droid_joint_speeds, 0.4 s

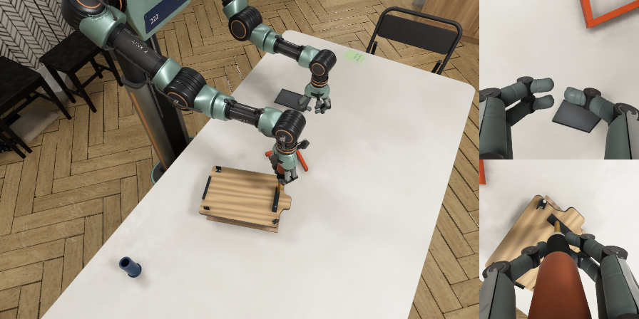R joints 46 -6 48 -6 -94 30, 636 -190 212, -2 -4 -100, 90 -44 0, 18, tips 0 -22 145, 12 15 146, -12 12 146. L joints 35 -6 53 -5 -88 28, 593 179 139, 0 0 -100, -91 -41 0, 11, tips 0 15 130, 12 -14 131, -12 -13 131. Torso joints 869. Base. Camera 829 -682 1088, -32 45 -83, 85 52 -5

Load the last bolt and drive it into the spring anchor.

[-0.02, 0.00, 0.00, 0.00, 0.02, 0.00, 0.97, 0.000, 0.000, 0.000, 0.000, 0.000, 0.000, 0.000, 0.000, 0.000, 0.00, 0.00, 0.00, 0.00, 0.00, 0.00, 0.91, 0.000, 0.000, 0.000, 0.000, 0.000, 0.000, 0.000, 0.000, 0.000, 0.000, 0.000, 0.000, 0.000]
